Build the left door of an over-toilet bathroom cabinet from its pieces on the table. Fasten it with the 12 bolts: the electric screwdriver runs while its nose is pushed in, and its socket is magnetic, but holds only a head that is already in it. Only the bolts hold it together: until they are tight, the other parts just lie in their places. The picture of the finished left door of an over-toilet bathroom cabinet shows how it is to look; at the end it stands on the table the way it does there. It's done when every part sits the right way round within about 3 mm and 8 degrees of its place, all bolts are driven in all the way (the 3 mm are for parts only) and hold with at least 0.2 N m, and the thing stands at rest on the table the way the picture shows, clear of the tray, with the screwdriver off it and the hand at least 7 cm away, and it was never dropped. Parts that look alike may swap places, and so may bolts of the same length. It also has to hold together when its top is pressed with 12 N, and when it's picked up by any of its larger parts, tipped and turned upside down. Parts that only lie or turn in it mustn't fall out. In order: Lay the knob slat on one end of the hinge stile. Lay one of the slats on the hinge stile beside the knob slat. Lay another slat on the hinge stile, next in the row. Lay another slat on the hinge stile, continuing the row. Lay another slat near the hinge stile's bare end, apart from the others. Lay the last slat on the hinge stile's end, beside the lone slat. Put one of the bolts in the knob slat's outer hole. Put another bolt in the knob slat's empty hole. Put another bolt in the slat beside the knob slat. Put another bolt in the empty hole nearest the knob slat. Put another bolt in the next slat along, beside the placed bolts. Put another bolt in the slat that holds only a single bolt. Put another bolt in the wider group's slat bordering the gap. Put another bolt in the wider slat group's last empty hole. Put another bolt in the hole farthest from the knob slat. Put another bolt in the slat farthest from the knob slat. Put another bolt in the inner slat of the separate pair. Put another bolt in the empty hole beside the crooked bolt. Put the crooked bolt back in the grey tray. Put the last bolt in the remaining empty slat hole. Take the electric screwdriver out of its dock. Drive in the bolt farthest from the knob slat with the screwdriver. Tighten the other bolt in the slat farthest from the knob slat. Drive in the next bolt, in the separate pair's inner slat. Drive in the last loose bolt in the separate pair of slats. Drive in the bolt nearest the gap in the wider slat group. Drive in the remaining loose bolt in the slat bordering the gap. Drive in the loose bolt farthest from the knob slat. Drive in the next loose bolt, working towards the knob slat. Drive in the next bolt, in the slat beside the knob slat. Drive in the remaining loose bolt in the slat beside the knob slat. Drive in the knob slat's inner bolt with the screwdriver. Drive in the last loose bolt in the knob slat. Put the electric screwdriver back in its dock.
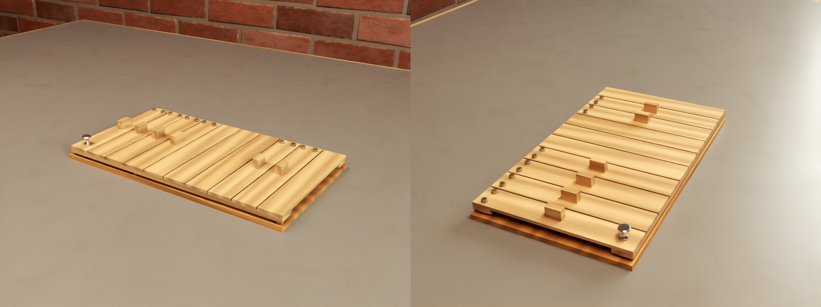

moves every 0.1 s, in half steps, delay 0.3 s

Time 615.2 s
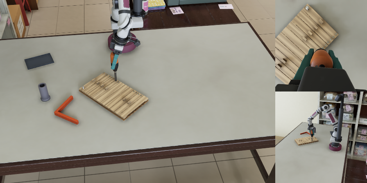C542 R466754574474597501505500600037

hold
hold
hold
hold
R500506500
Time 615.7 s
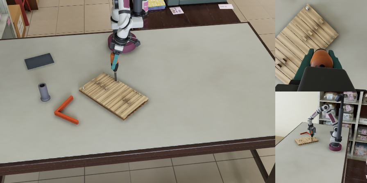C542 R466754574474597501504500600037

hold
hold
hold
R500506500
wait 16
R503502500499500501500
R503494500500500503500
R507492498500500508500
R514498497502500515500
R521498495504500522500
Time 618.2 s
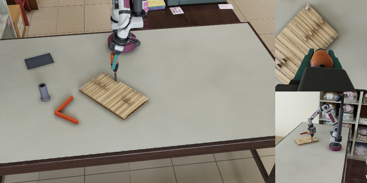C542 R466754574473596501505500600037

R527498495505500524500
R528500493504500525500
R528502493504500528500
R527502495504500525500
R524502495504500520500
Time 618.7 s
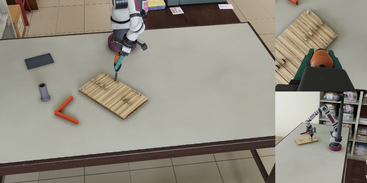C542 R470754574457590505505497600037

R517500496501498514500
R510498498500498508500
R501492501501500501500
R496486502500500494500
R489484503498500490500
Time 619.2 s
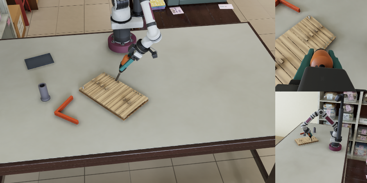C542 R476754572438578508506495600037

R486488503498500487500
R478490507496500480500
R466488510493500472500
R461488513493502466500
R460494514494502465500
